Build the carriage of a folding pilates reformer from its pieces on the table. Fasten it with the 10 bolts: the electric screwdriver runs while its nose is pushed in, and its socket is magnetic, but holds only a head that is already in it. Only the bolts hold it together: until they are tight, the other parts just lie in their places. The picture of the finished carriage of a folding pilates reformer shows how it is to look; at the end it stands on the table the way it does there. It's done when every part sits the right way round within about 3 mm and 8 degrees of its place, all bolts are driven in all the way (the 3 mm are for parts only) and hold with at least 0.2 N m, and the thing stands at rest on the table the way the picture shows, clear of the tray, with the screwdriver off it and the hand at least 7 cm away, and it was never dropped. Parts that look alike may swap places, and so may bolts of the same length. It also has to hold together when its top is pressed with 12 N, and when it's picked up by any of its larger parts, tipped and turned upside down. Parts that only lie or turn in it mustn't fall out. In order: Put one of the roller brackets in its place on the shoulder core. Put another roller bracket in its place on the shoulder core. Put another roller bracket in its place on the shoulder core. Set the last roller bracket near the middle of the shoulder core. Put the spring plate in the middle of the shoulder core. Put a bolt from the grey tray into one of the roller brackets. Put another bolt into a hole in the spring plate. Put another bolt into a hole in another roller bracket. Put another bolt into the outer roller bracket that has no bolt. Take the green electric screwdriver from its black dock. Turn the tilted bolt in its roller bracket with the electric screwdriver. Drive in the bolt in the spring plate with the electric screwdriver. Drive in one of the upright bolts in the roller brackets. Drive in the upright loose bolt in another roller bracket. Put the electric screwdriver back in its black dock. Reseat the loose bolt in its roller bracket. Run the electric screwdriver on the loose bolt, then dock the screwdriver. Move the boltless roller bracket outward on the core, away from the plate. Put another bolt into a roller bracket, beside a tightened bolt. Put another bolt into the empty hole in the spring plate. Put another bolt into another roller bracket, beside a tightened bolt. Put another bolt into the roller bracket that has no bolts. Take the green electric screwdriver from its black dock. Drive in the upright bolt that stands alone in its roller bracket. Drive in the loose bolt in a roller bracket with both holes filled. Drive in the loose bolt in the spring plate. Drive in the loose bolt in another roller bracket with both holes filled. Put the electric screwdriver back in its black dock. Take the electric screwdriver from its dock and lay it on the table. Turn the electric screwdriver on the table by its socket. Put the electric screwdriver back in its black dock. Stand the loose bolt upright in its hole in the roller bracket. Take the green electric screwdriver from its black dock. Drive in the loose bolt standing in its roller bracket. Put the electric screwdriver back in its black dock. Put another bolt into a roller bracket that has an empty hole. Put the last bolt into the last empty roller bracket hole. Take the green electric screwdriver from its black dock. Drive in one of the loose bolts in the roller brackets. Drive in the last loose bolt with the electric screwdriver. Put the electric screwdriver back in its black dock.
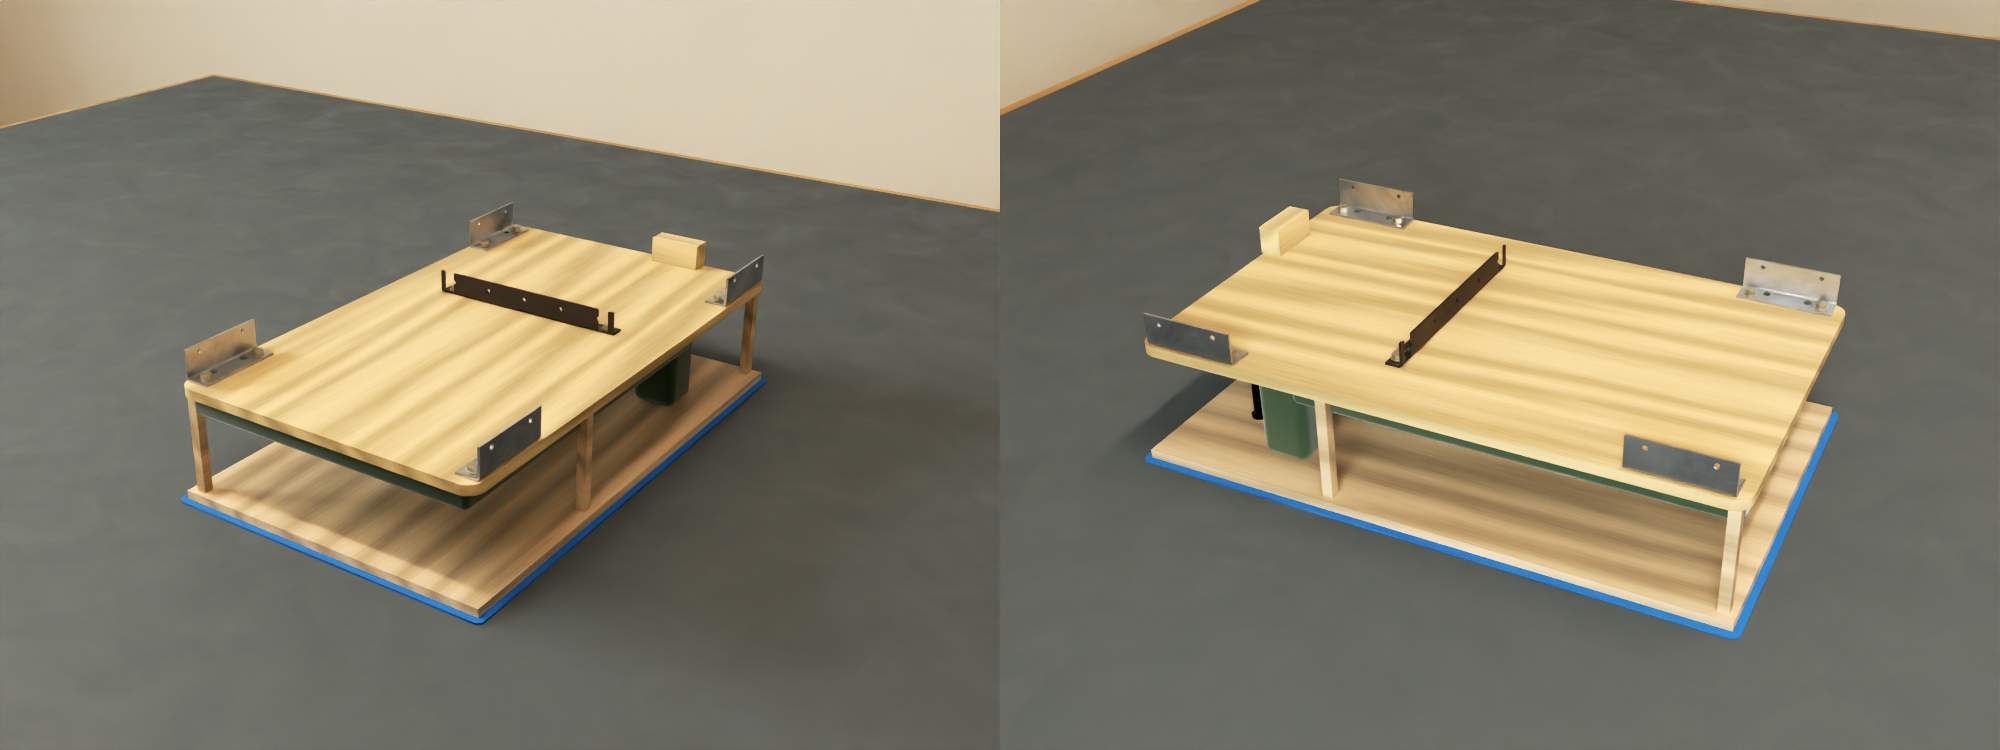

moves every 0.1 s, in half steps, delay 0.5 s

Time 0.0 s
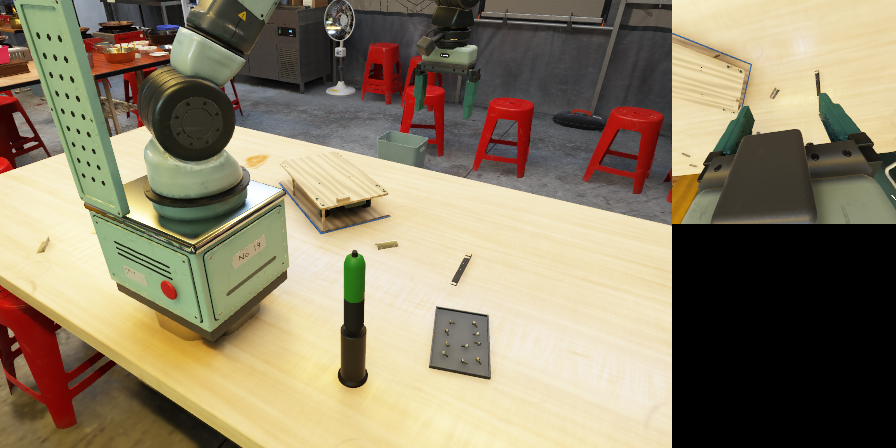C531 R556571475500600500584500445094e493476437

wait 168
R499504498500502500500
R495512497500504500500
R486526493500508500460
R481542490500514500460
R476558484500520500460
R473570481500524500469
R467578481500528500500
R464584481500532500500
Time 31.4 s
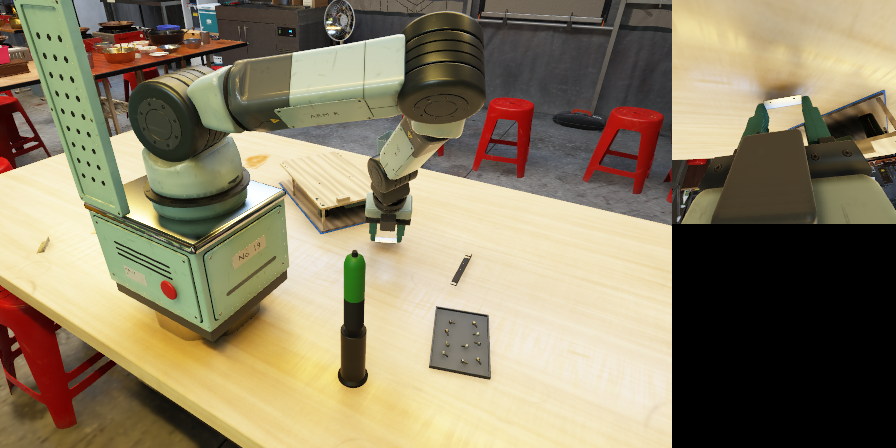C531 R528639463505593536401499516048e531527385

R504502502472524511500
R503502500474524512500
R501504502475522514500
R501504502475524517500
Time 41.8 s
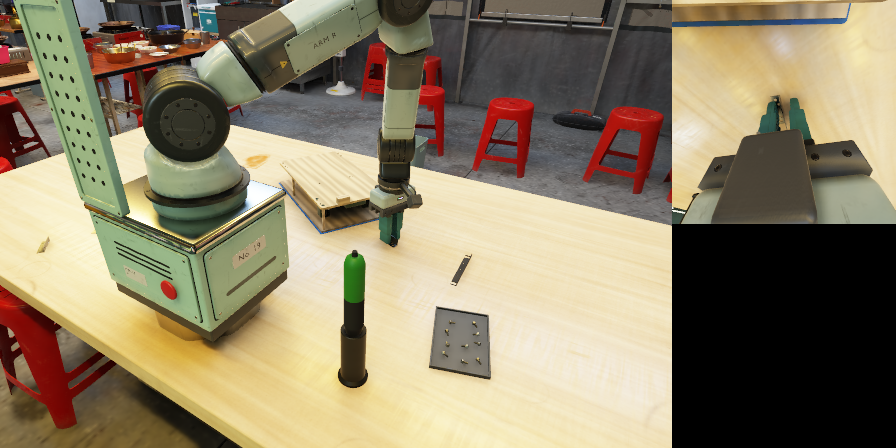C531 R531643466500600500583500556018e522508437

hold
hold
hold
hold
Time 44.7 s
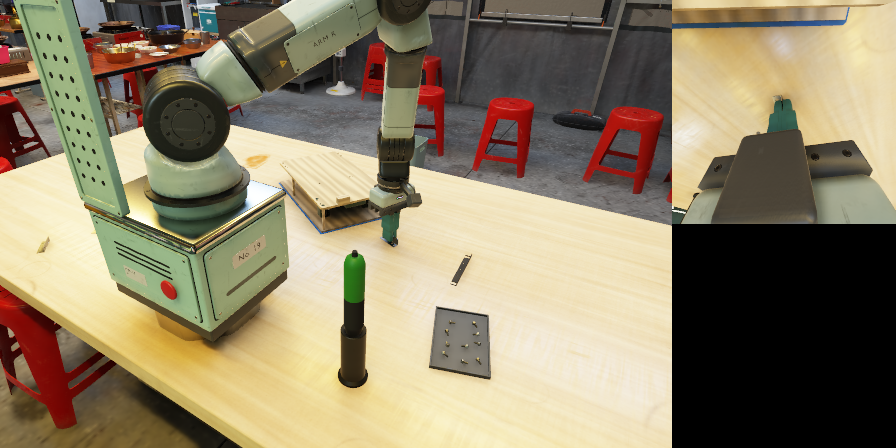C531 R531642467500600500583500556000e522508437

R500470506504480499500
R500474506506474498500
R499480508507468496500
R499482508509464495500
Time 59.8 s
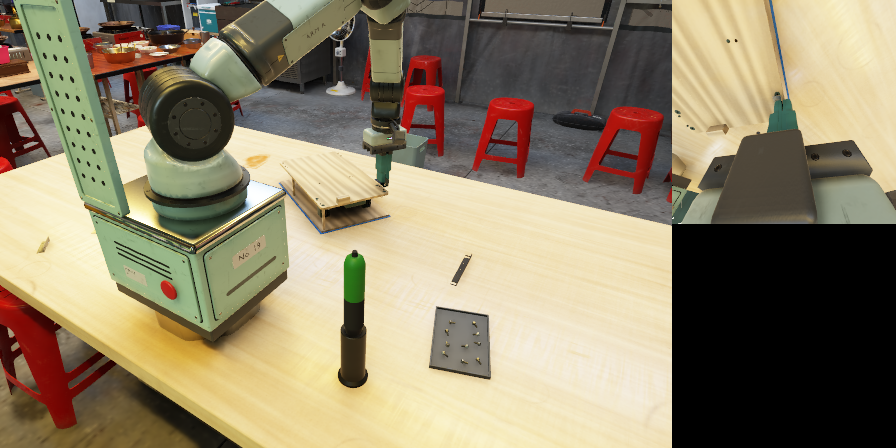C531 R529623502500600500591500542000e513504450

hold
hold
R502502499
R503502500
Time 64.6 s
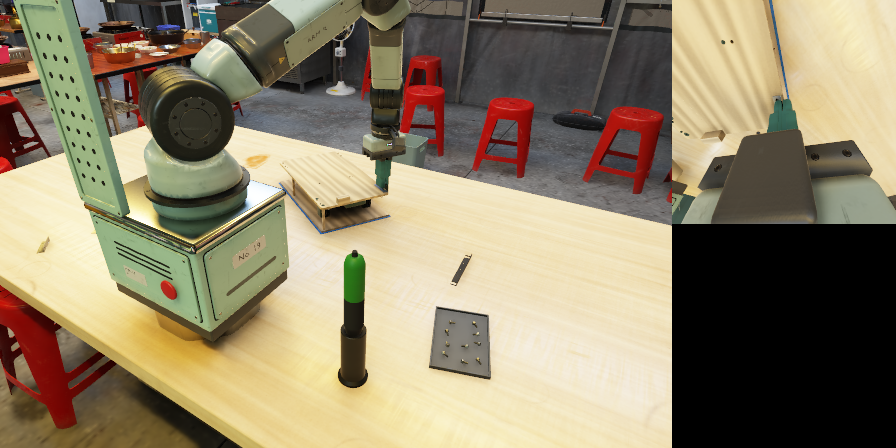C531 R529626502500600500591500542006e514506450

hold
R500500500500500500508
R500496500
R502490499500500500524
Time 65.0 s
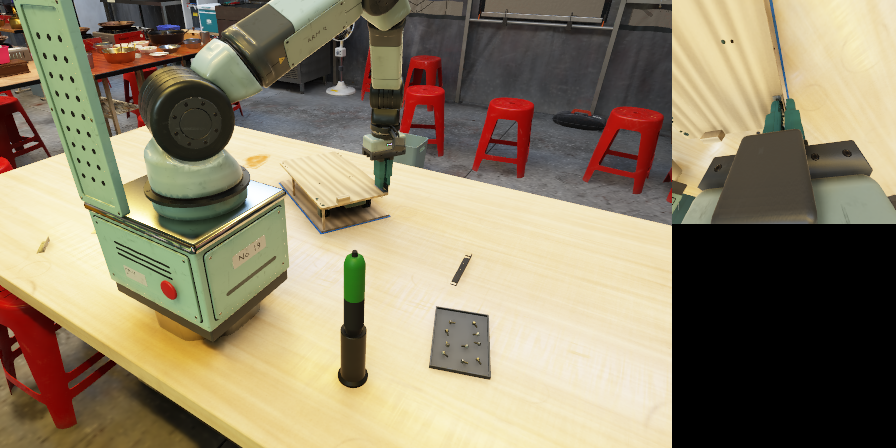C531 R529626502500600500591500542012e514506450

R500478500
R500468500
R500466500
R500470500
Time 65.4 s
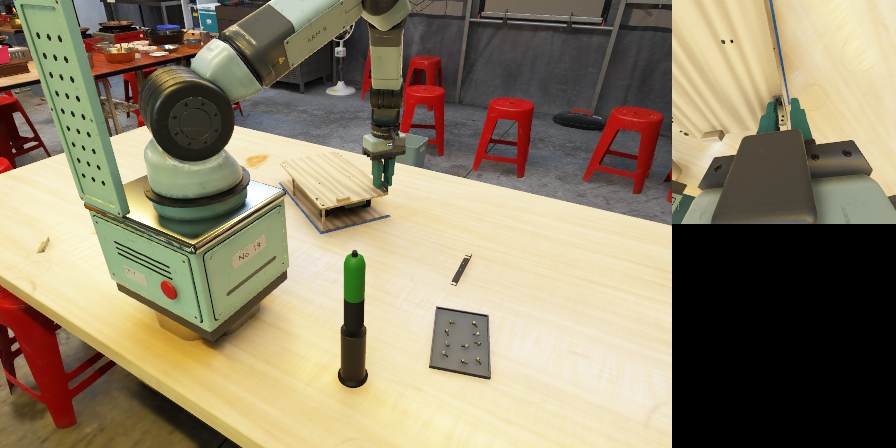C531 R529625502500600500591500542020e514506450

R498484501
hold
hold
hold
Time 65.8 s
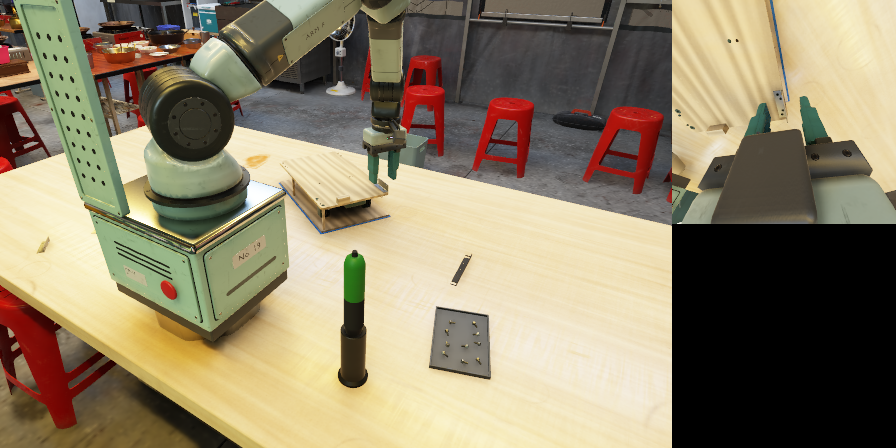C531 R529620502500600500591500542044e513502448

hold
hold
hold
hold
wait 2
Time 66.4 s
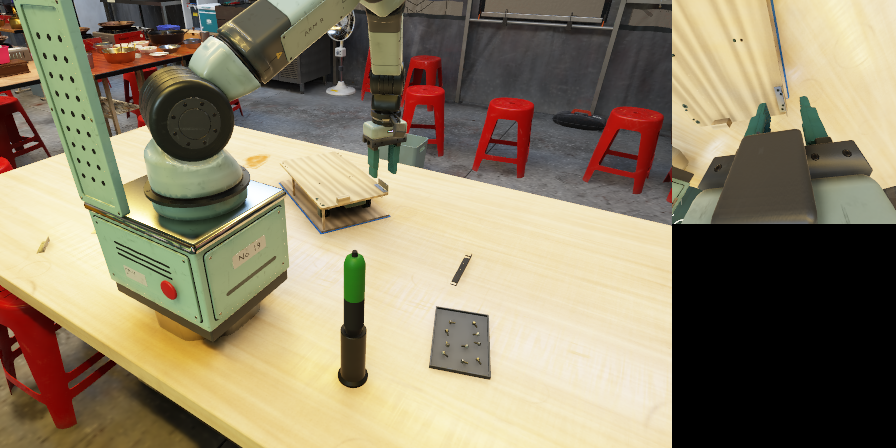C531 R529618502500600500591500542044e512501448

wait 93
R493496501500502500500
R481494503
R464490507500502500500e486486505
R447484512500504500500
R427478516500506500500
R412474518500506500500
R405472516500508500500
R401470515500508500500
R404470512498508501500
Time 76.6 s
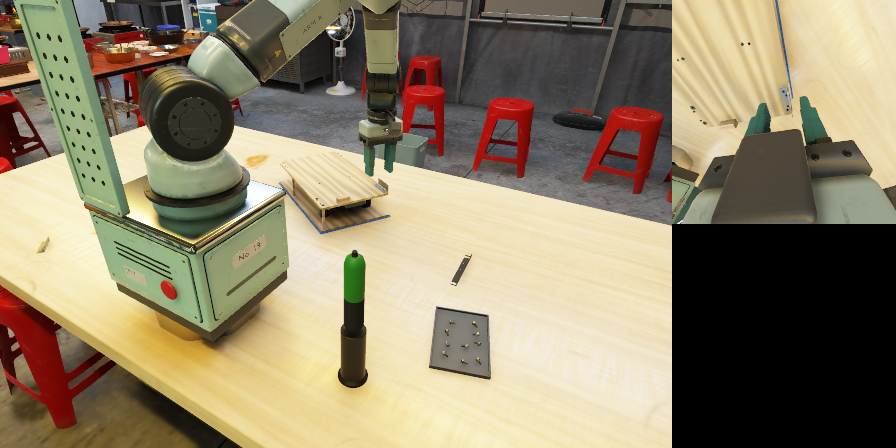C531 R524616503500600500591500541044e509498449

R403470513498506501500
R404474515500506500500
R398476514500508500500
R399478512500508500500e449478515
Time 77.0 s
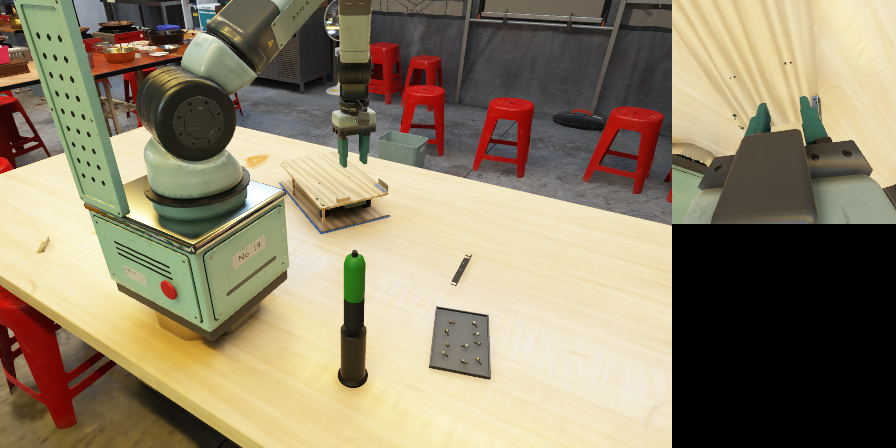C531 R506611507500600500593499536044e498489453

R402482509500508500500
R398488504500508503500
R397494500501508502500
R394498494500506500500
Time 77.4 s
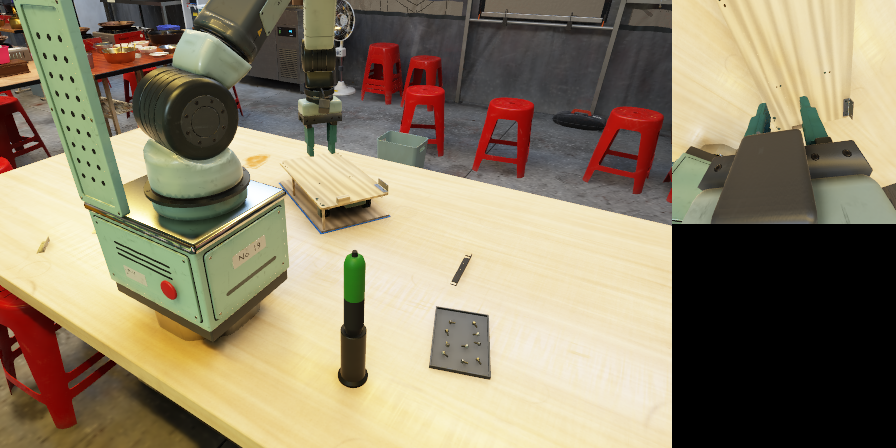C531 R485605509501600500595499531044e485483457

R394498494500506500500
R396500493498508501500
R396500493498508501500
R393500490500508500500
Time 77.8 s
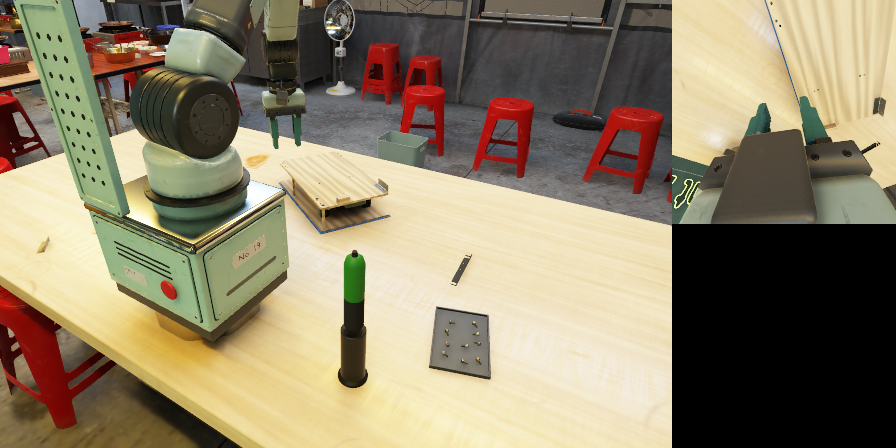C531 R464601511500600500597500525044e474479460

R397498489500506500500
R397500489501506502500
R397504489501508502500
R403510486500508500500
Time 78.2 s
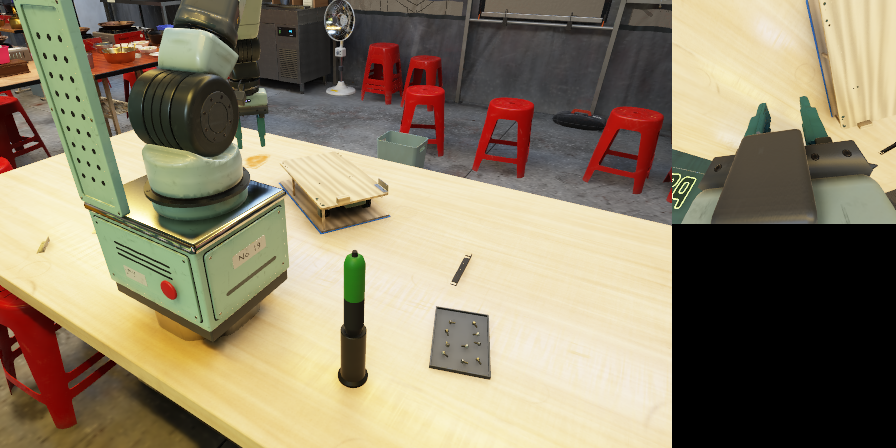C531 R442601509500600500598500520044e461478464

R405516485498508501500
R408522482498508501500
R407528478500508500500
R408536474501506502500
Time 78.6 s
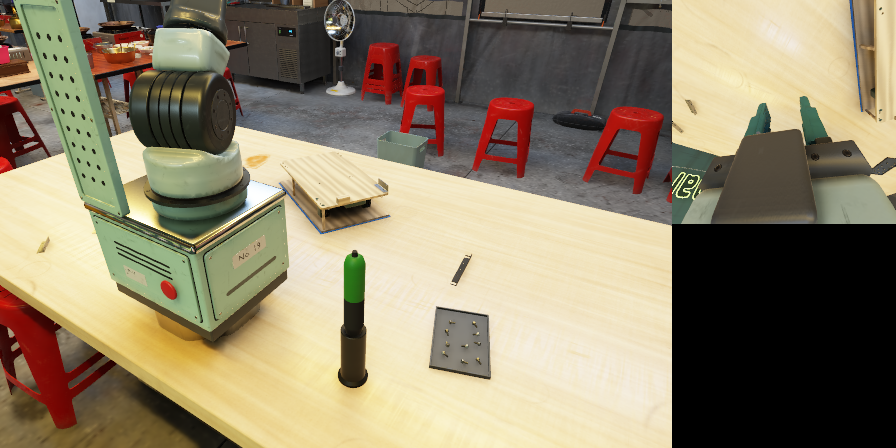C531 R420601507500600500599499515044e447478466

R409542468501506502500e430530514
R413544464500508500500
R415544463500508500500
R416546467501508502500
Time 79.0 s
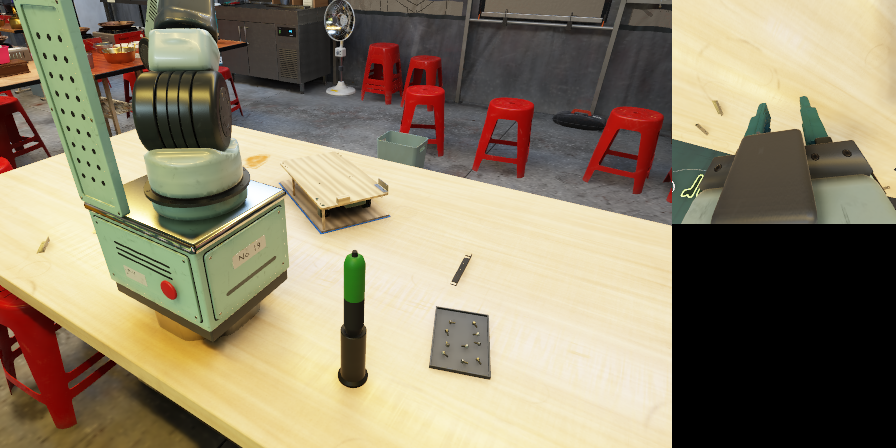C531 R401605503500600500600500509044e434482469

R413548467501508502500
R414552466500506500500
R421552468500506500500
R432550471500506500500
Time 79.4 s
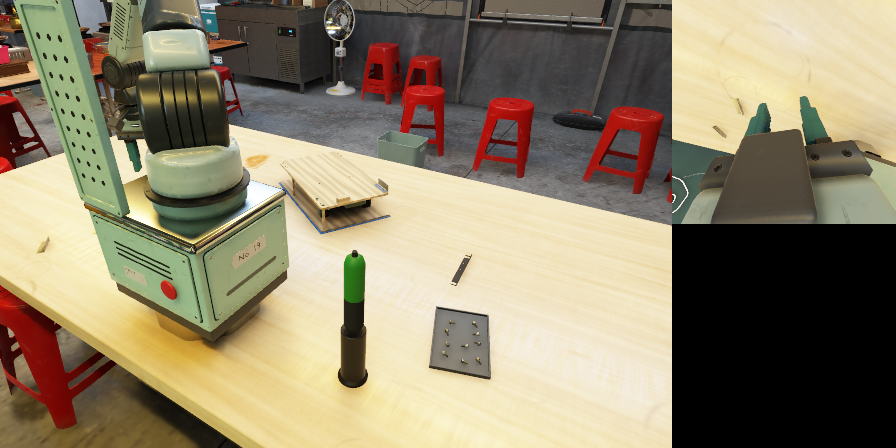C531 R382613496501600500600499503044e418488471

R444548475
R460544485501504502500
R475536493
R487524498
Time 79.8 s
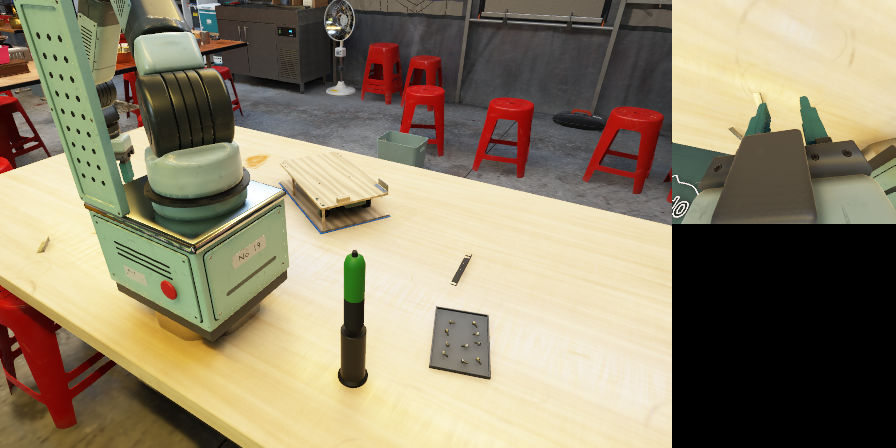C531 R364624489501600500600499499044e402497470

R497516500
R500508503
hold
hold
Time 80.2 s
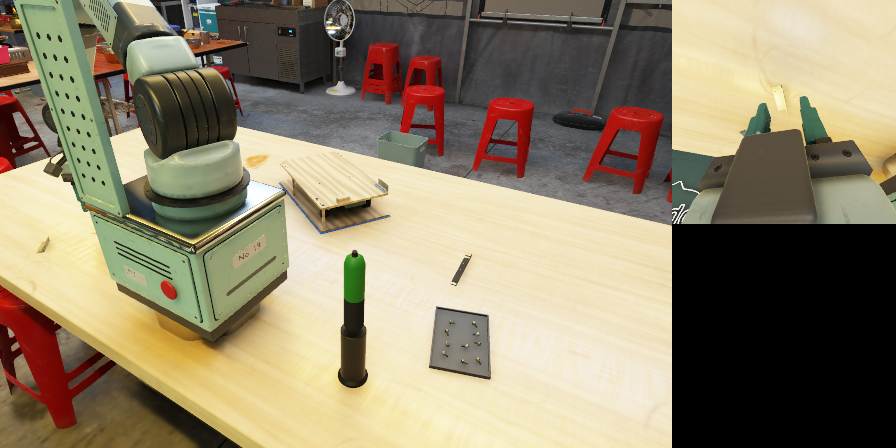C531 R354634485500600501600500495044e392505469

hold
hold
hold
hold
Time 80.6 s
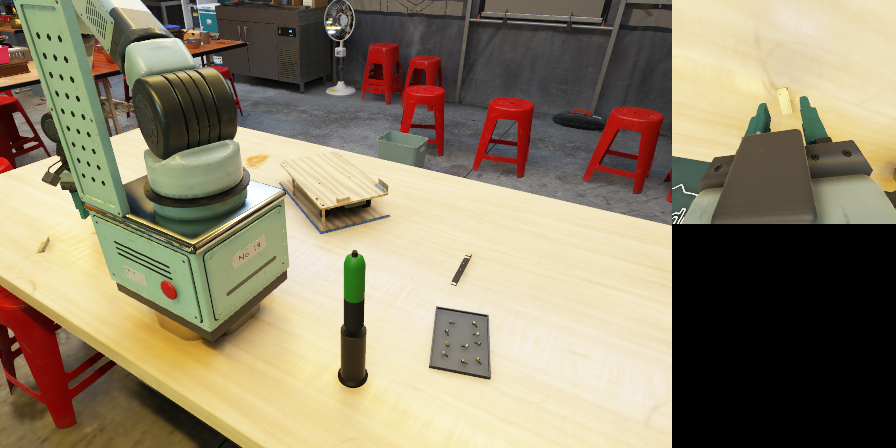C531 R353637485500600501600500495044e391507469

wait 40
R500502500500500500475
R499504498
R497506497
R495510497
R495512497
R497512497
R499512498
R500510497
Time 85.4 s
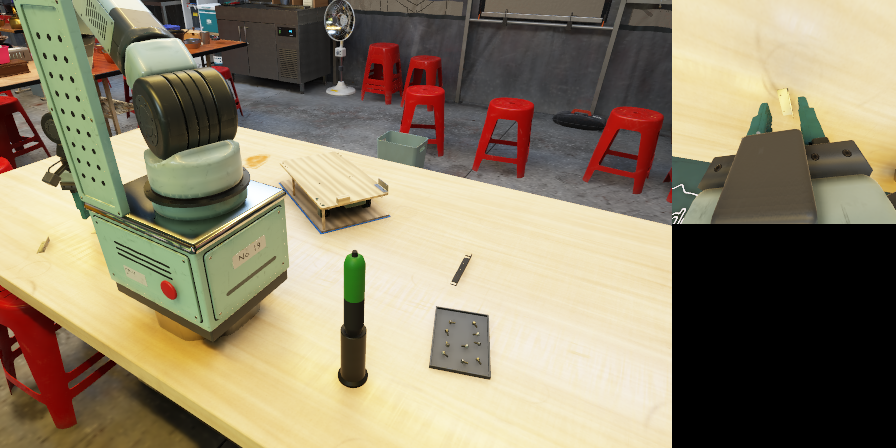C531 R353637485500600501600500495025e390508469

R503508497
R506506498
R510508499
R510510499
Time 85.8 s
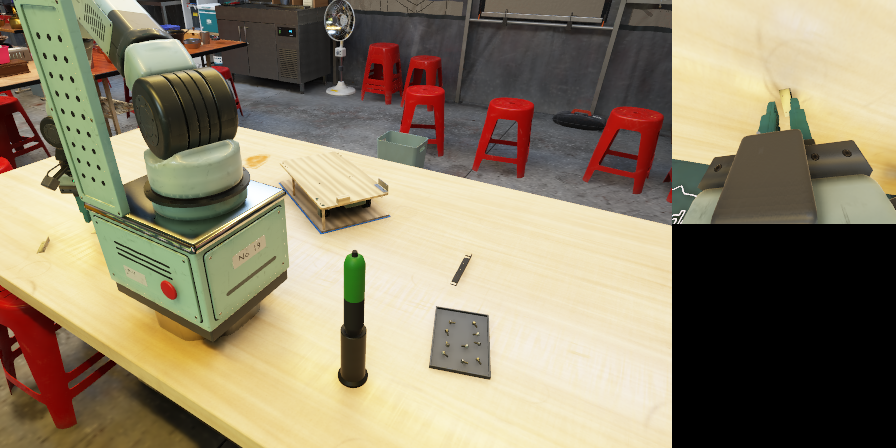C531 R352639484500600501600500495019e389510469

R510512499
R508510501
R508508501
R504502499
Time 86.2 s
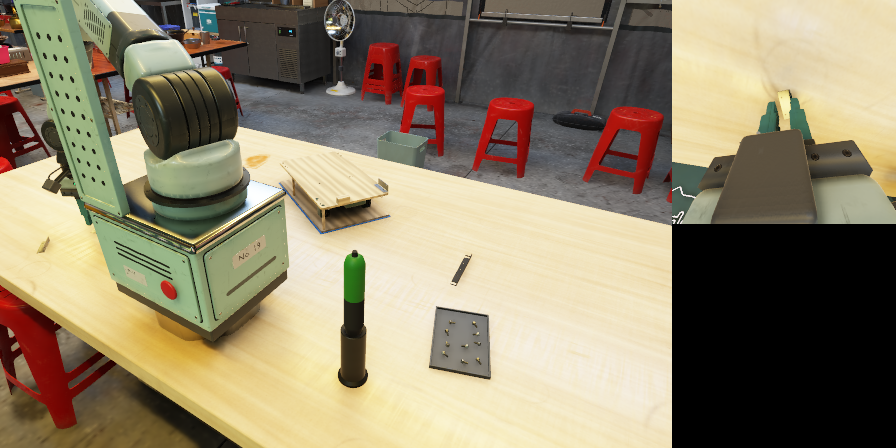C531 R353640484500600501600500495019e389510469

R502498499
hold
R500498500500500500481
hold
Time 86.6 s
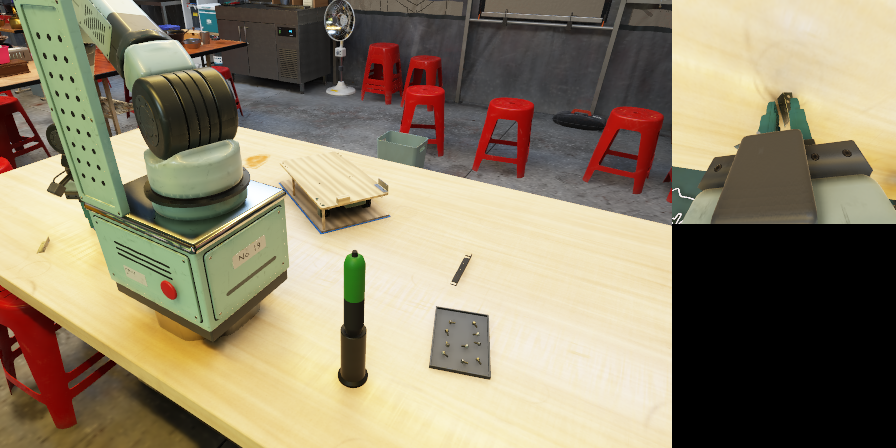C531 R355643484500600501600500495019e389511470

hold
hold
hold
hold
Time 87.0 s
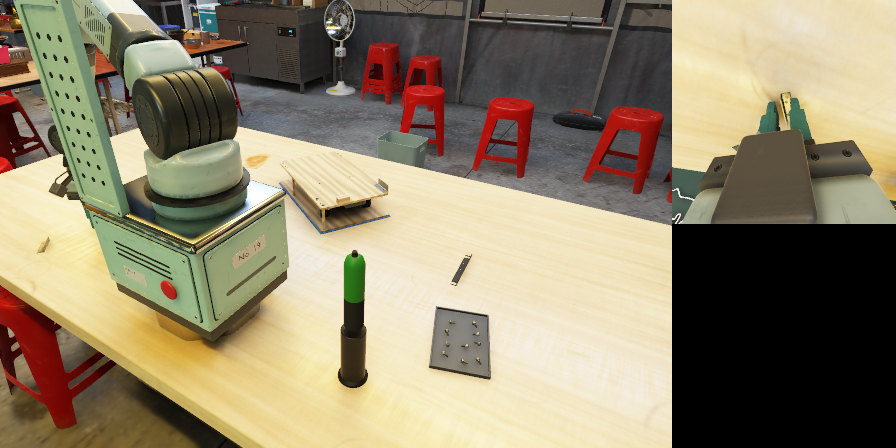C531 R355643484500600501600500495019e389511470

hold
hold
hold
hold
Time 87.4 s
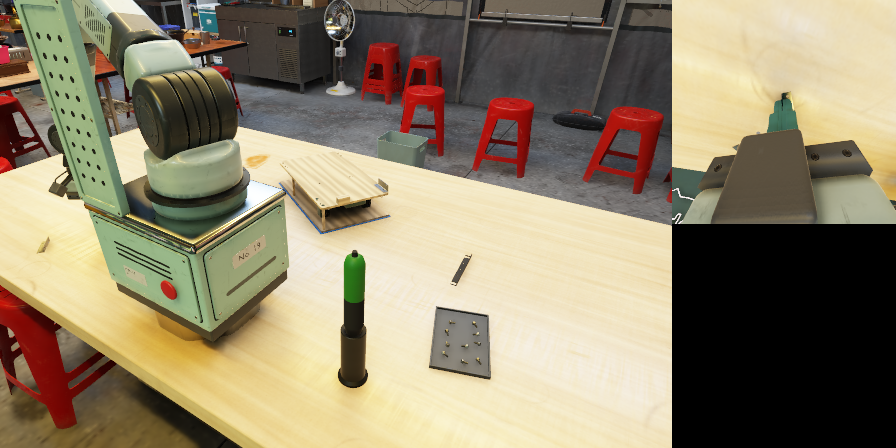C531 R355642484500600501600500495000e389511470

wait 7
R499496498
R497492500
R501484502
R507476502500498500500
R521472506500496500500
R537470515499496498500
R558468529499494498500
R570472537500490500500e568472529
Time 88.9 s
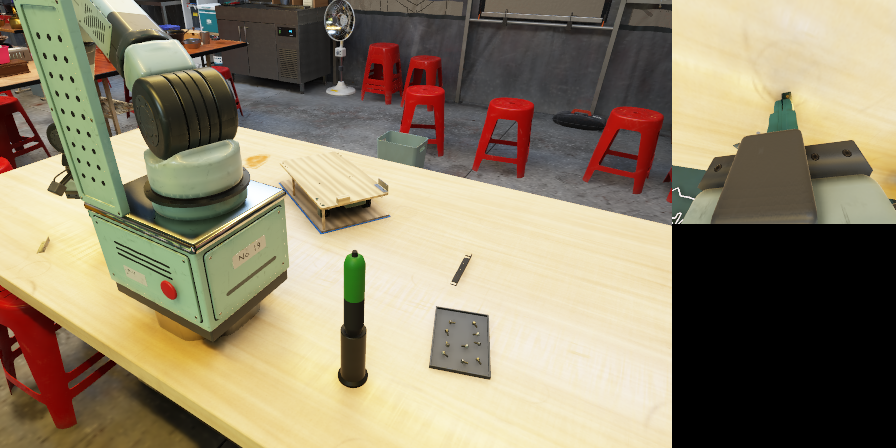C531 R355641484500600501600500495000e389509469

R581476544500488500500
R583478547500488500500
R592478550500488500500
R592478547500488500500
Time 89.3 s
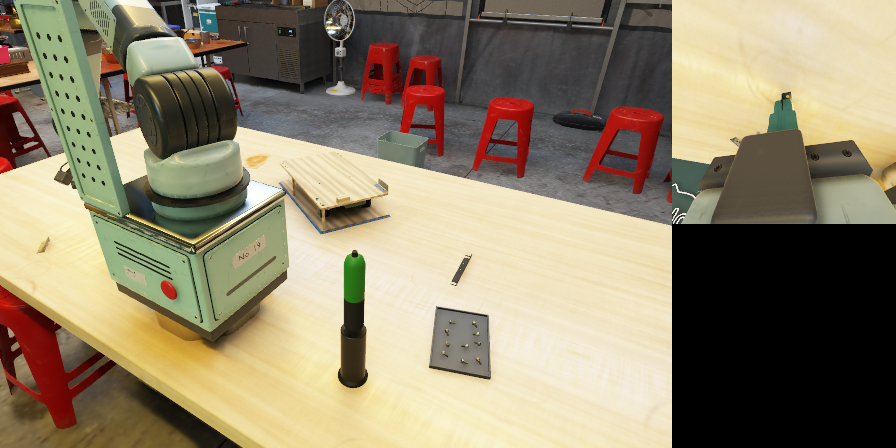C531 R362635487501600500600499498000e396503471

R592482547499488498500
R593484546499488498500
R593484546500486500500
R588484543500486500500
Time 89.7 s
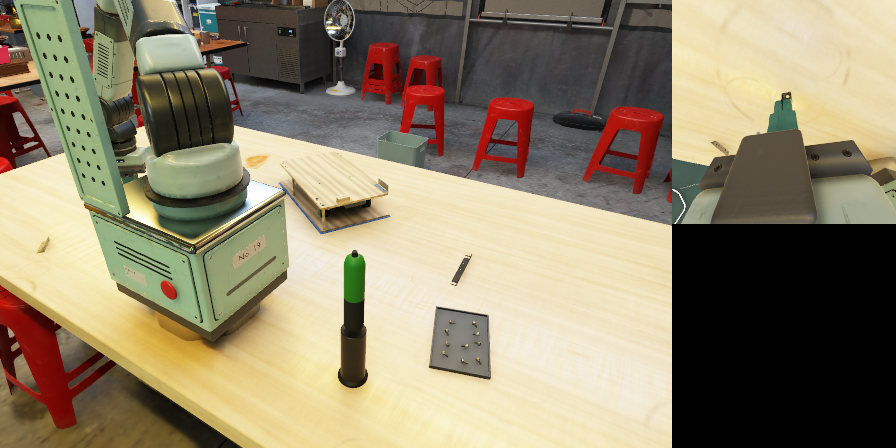C531 R380630497500600501600500507000e412498477

R592482547500488500500
R592478547500488500500
R597478551500488500500
R596482549500488500500
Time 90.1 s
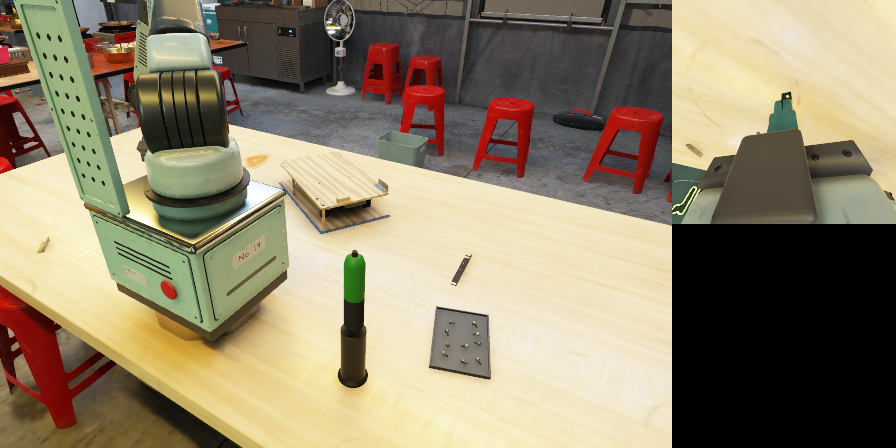C531 R399626507500600500599500516000e430496481

R593486549500488500500
R595486548502488499500e580512497
R593484546502488499500
R592484547500488500500
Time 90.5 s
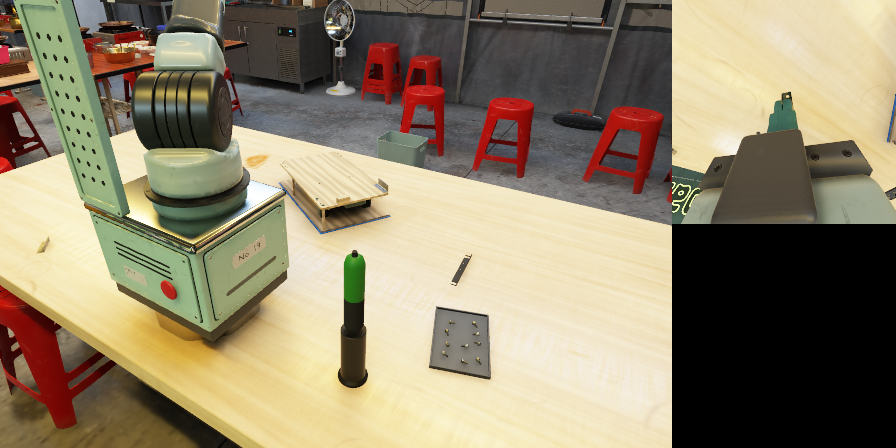C531 R418622517500600500597500525000e448495482

R586490544500488500500
R573498535500490500500
R556504528500492500500
R538506520
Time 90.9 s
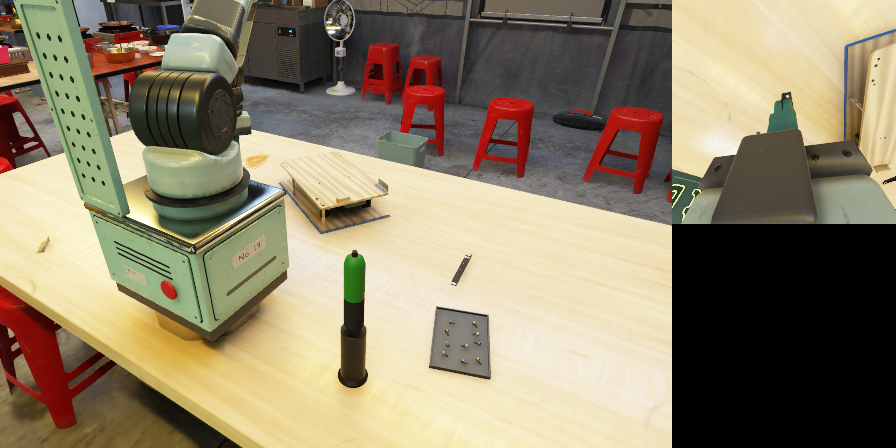C531 R438618527500600500594500534000e464497481

R520508511502498499500
R510508505500498497500
R503508503
R501504502500500500500
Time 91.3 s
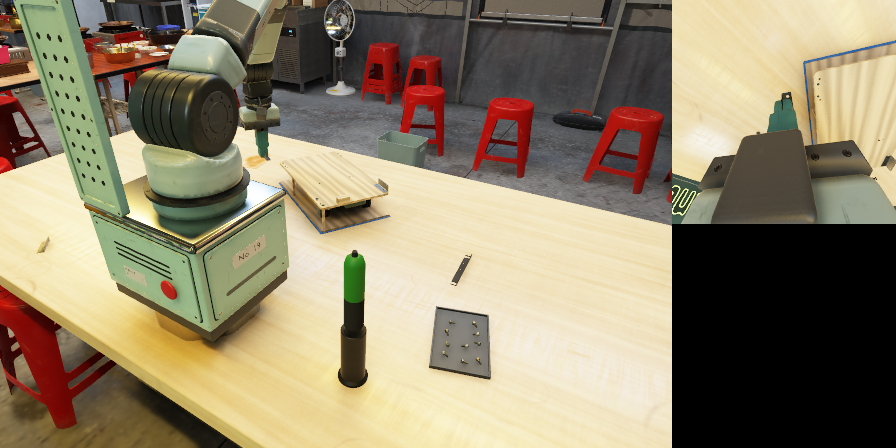C531 R453617534500600500591500541000e475502480

R500500500
hold
hold
hold
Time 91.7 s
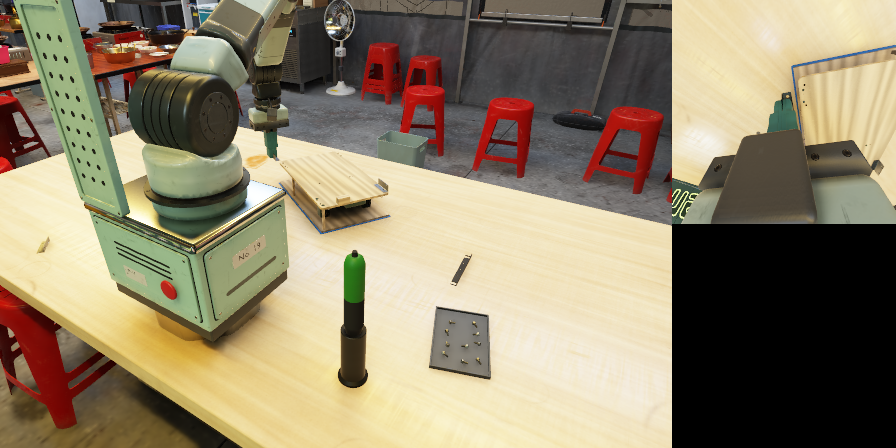C531 R456619536501600500591500542000e476503481

hold
hold
hold
hold
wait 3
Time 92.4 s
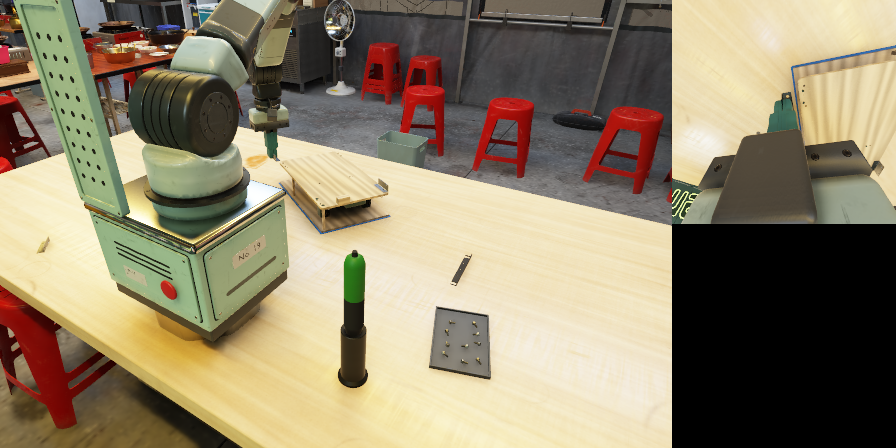C531 R456619536500600500591500542000e476503481

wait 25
R508500503
R518502505
R528504510
R530508513
R522514510
R512522505
R505520503
R500516500
R499512498
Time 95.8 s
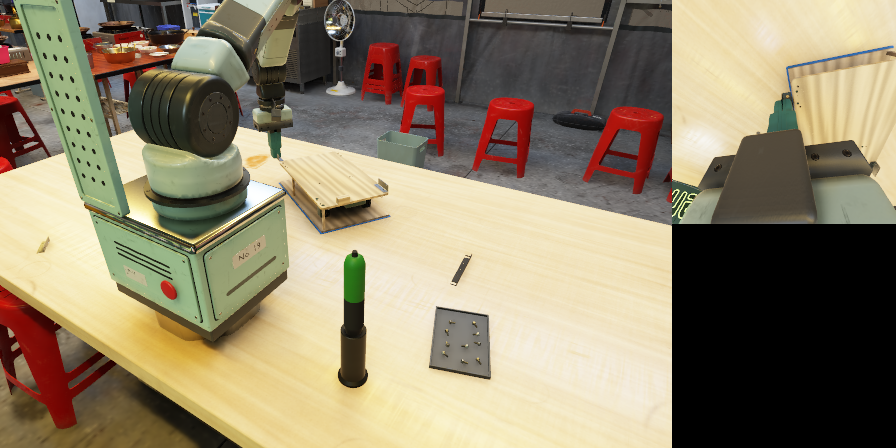C531 R460620538500600500591500542000e479505481

R500510500
R500506500
R499504498
R500504497
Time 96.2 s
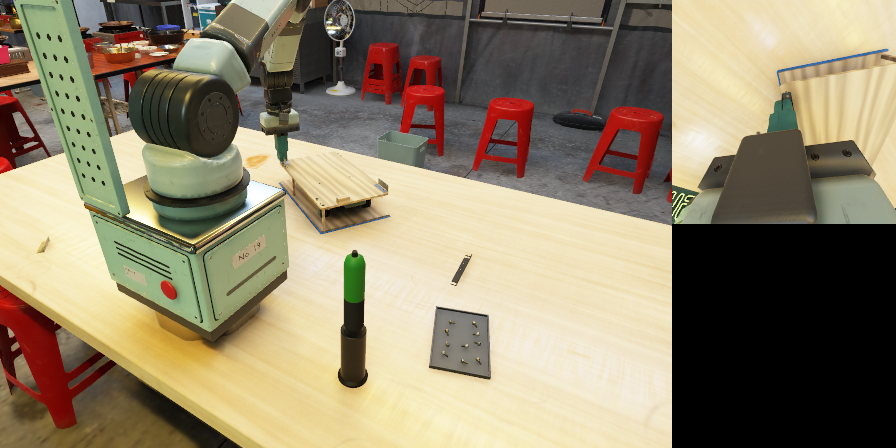C531 R463623539500600500591500542000e479508482

hold
R503504497
hold
R504504499
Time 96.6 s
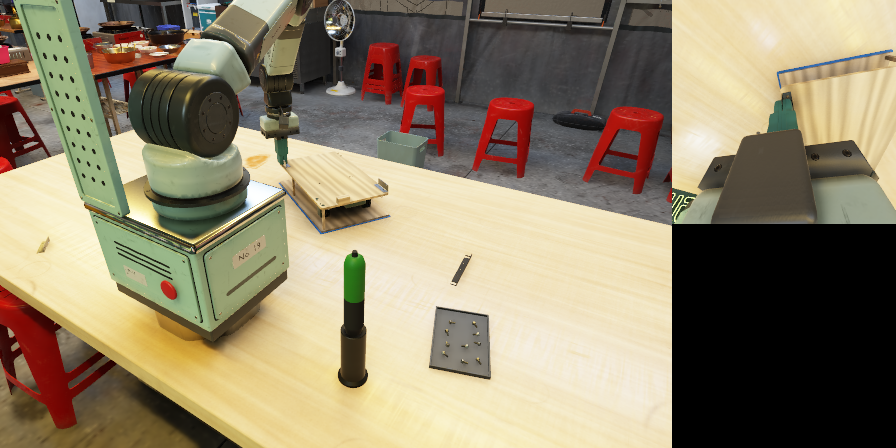C531 R462625539500600500591500542000e479509483

R503504500
hold
hold
R502500499
hold
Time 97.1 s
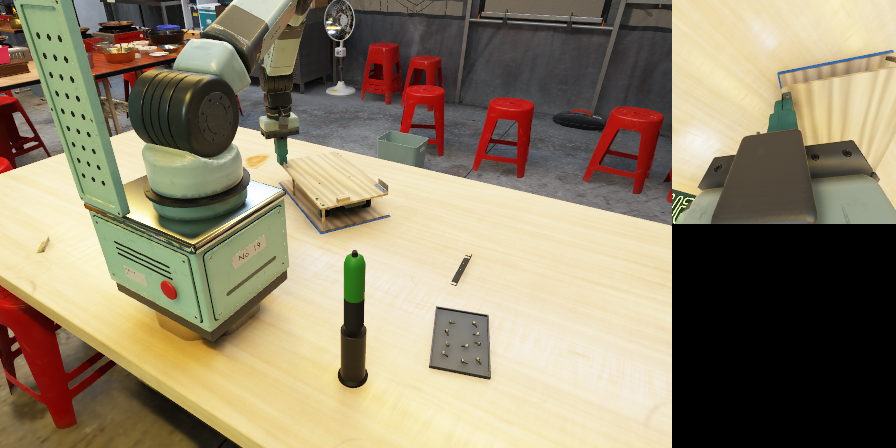C531 R462625539500600501591500542000e479509483

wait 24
R502502499
R500504500
R500506500
hold
hold
hold
hold
hold
hold
hold
hold
hold
hold
hold
hold
hold
hold
hold
hold
hold
hold
hold
hold
hold
hold
hold
R500504500500500500514
R500502500500500500507
R500502500500500500512
R500500500
R500496500500500500512
R500494500
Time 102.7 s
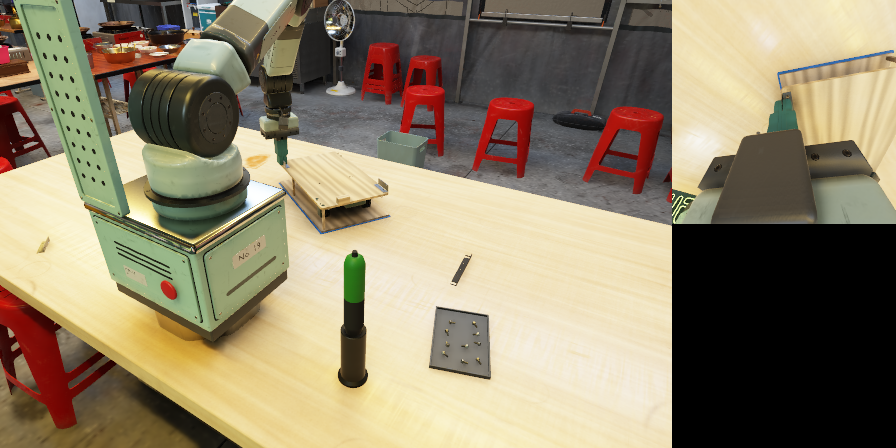C531 R462625539500600501591500542000e479509483

R500486500500500500524
R500472500
R500464500
R499468498
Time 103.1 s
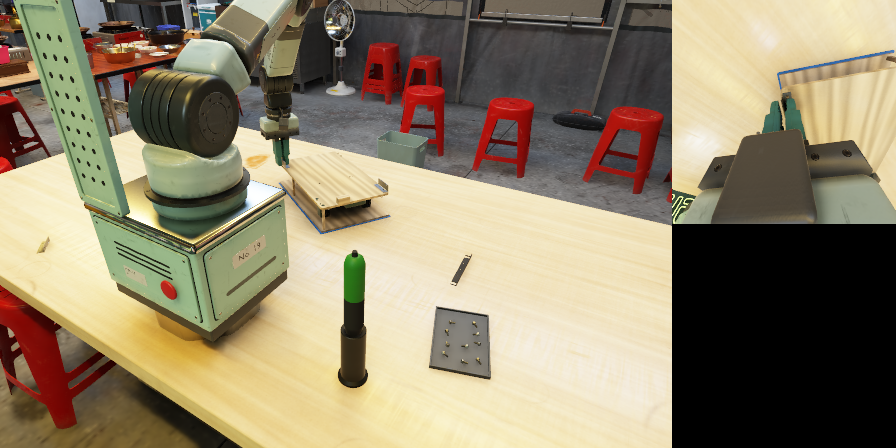C531 R462625539500600501591500542020e479509483

R500478497
hold
R501498502
hold
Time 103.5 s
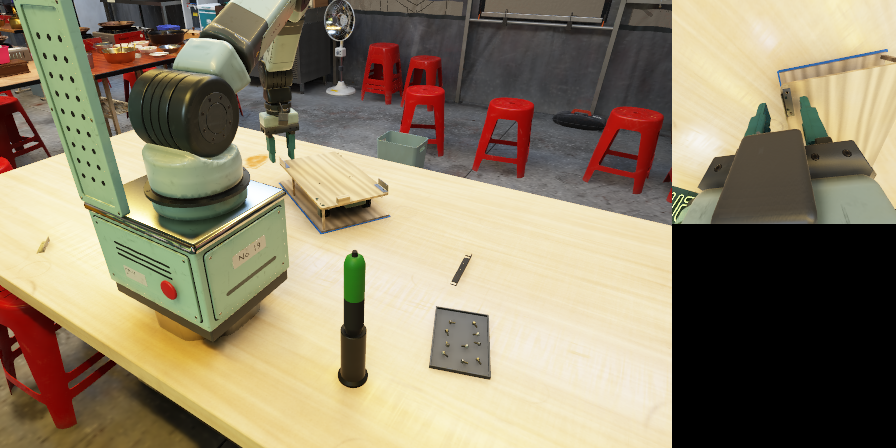C531 R462620539500600501591500542044e479506481

hold
hold
hold
hold
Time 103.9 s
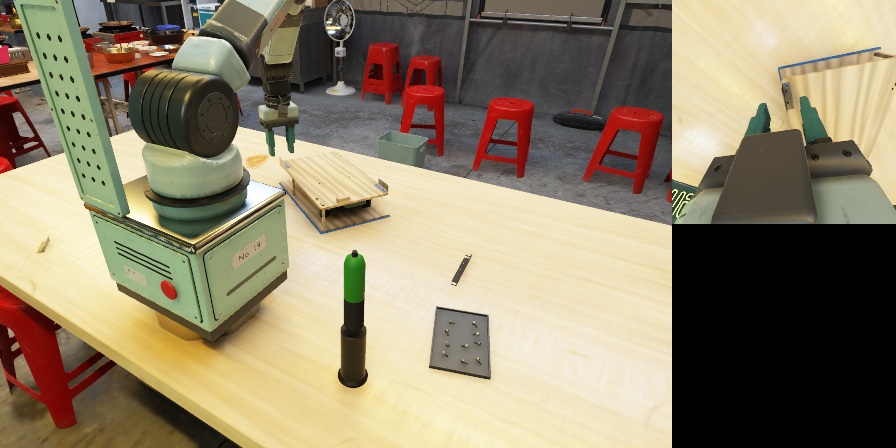C531 R462618539500600501591500542044e479504480

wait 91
R499500498
R490496498501500502500
R479492497504500505500
R457488493509502508500
R439482485512502511500
R420474482517502514500
R411468480520502517500e480456475
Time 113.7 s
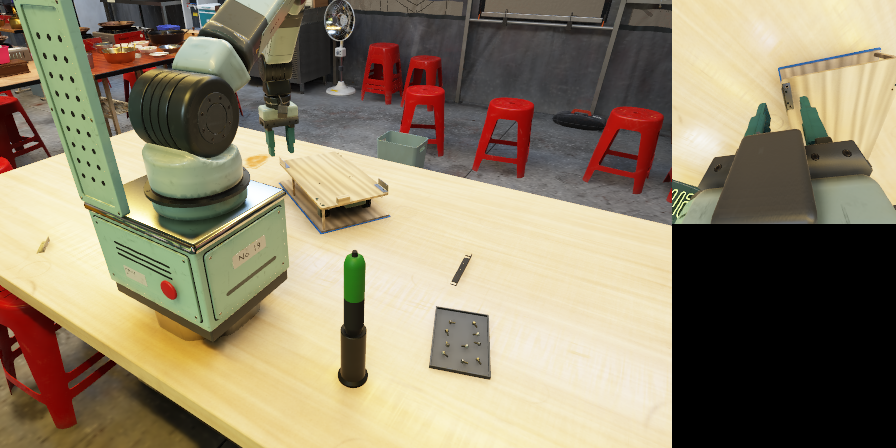C531 R462618538500600501591500542044e479504480

R400464476521502518500
R400464473520504517500
R394464473520504517500
R396466472517504517500
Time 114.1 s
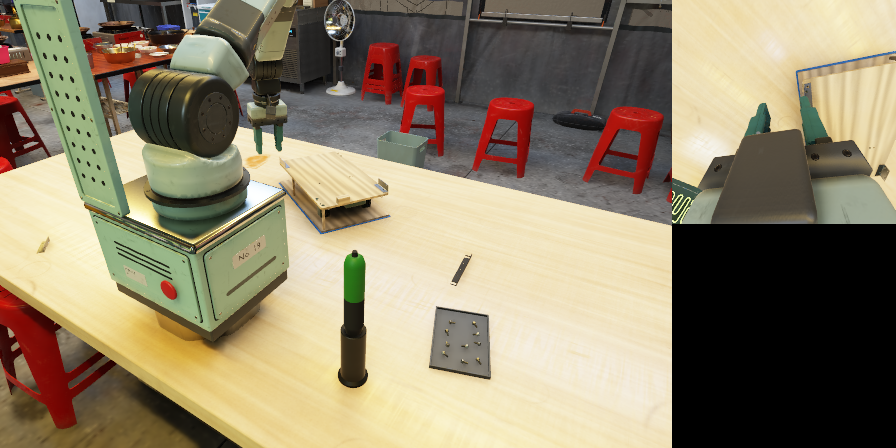C531 R450614536493599510591503541044e476498477

R398472472516502515500
R403478471513502512500
R402484466511502512500
R401488459509502511500
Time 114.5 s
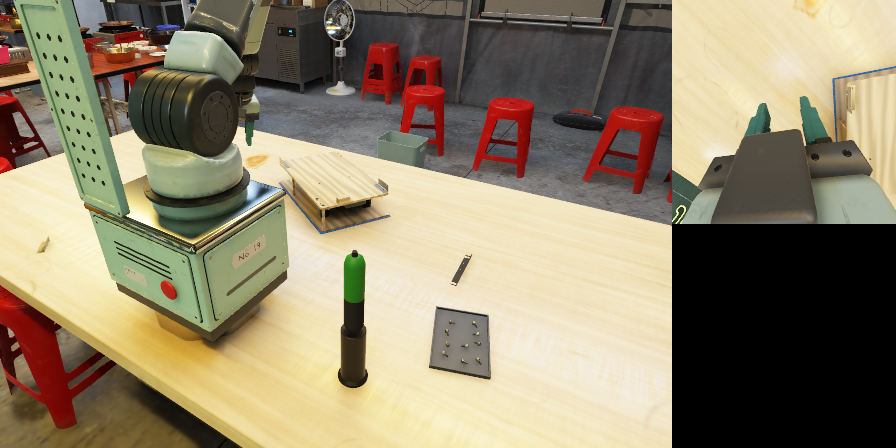C531 R429606531481595525592508539044e466487472

R403490452508504509500
R401492448505504506500
R406496447
R407500446500502500500
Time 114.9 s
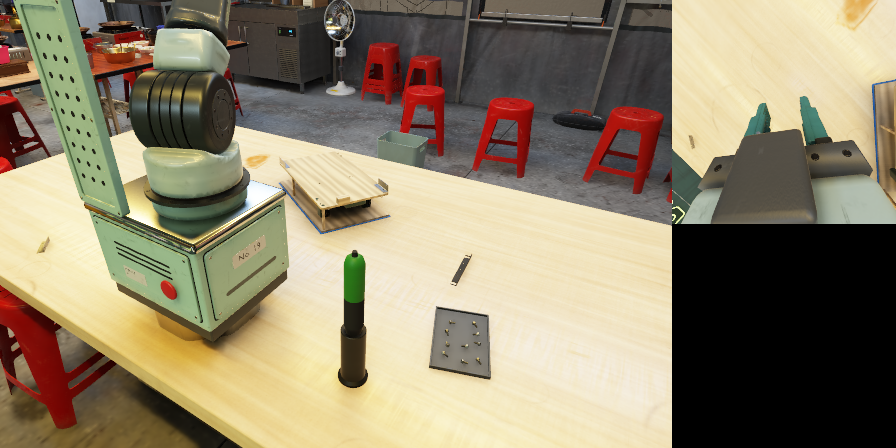C531 R408602524473590534591513538044e447479468

R406502441497502500500
R409504441493504498500
R412512442490504495500
R418522439489502494500
